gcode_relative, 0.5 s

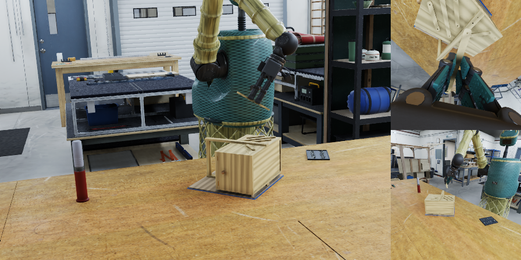R 740 -267 332, -5 -54 -84, 87 -43 22, 12. Base. Camera 2355 -1064 626, -92 31 -22, 33 94 -5

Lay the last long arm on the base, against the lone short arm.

G91 G1 X23.6 Y-28.5 Z-33.9 A9.2 B-7.7 C-16.7 S0.0
